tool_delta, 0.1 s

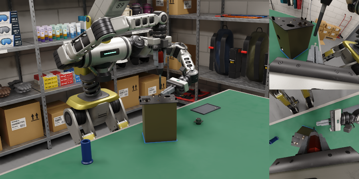R 108 335 1494, 0 100 0, 81 0 59, 33. L 127 501 1519, -78 26 -57, -60 -5 80, 2. Base. Camera 1420, -1 30 95, 100 4 0

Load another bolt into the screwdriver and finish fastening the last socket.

R500500498500500500490 L504501513500503505498 B500500500
